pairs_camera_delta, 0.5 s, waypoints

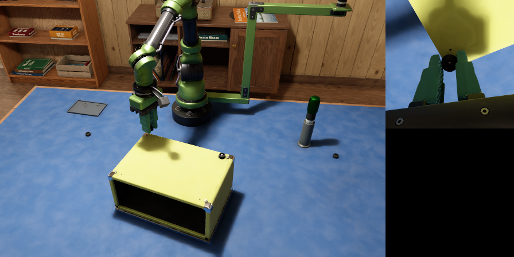R -134 -8 1031, 1 79 61, -61 49 -62, 20. Camera 814, -1 -79 -61

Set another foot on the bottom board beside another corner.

position x=+0 y=+3 z=+0 rotation rx=-0.3 ry=-0.5 rz=-0.4 grip=-3
